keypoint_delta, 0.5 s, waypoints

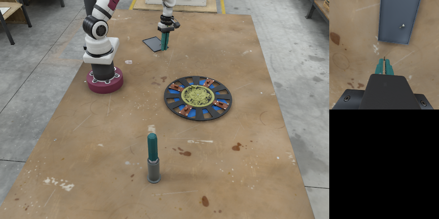R -1 756 1279, -9 99 -13, 84 15 52, 6. Camera 1563, 0 69 72, 100 0 0

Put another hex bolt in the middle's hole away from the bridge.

R572515373515456398510456380
